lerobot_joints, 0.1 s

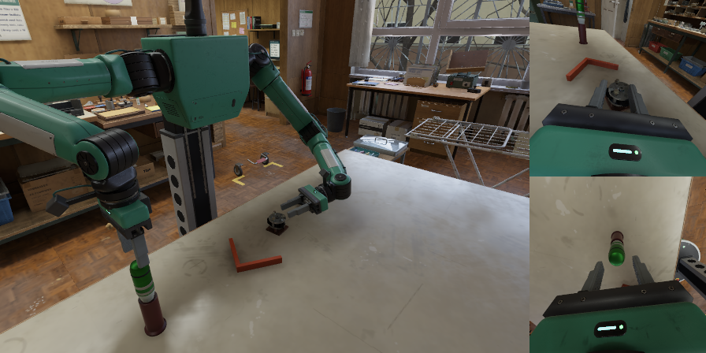R joints 109 78 -121 101 -89 77 112, 515 -519 216, 0 -1 -100, -100 -1 0, 54. L joints 35 22 -57 75 122 -71 84, 502 -31 73, -38 -90 -19, -92 40 -2, 40. Torso joints 687. Base. Camera 1014 -663 602, -62 64 -45, 72 69 -2
{"right_j1.pos": 108.5, "right_j2.pos": 77.6, "right_j3.pos": -120.7, "right_j4.pos": 101.2, "right_j5.pos": -88.5, "right_j6.pos": 76.9, "right_j7.pos": 112.3, "right_grip.pos": 49, "left_j1.pos": 34.9, "left_j2.pos": 22.3, "left_j3.pos": -56.7, "left_j4.pos": 74.8, "left_j5.pos": 121.8, "left_j6.pos": -70.8, "left_j7.pos": 83.5, "left_grip.pos": 36, "t1.pos": 687.3, "forward.pos": 0.0, "left.pos": 0.0, "turn_left.pos": 0.0}

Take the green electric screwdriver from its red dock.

{"right_j1.pos": 108.6, "right_j2.pos": 77.6, "right_j3.pos": -120.7, "right_j4.pos": 101.3, "right_j5.pos": -88.6, "right_j6.pos": 76.9, "right_j7.pos": 112.3, "right_grip.pos": 49, "left_j1.pos": 32.2, "left_j2.pos": 24.2, "left_j3.pos": -55.7, "left_j4.pos": 79.2, "left_j5.pos": 120.8, "left_j6.pos": -65.1, "left_j7.pos": 85.5, "left_grip.pos": 63, "t1.pos": 687.3, "forward.pos": 0.0, "left.pos": 0.0, "turn_left.pos": 0.0}
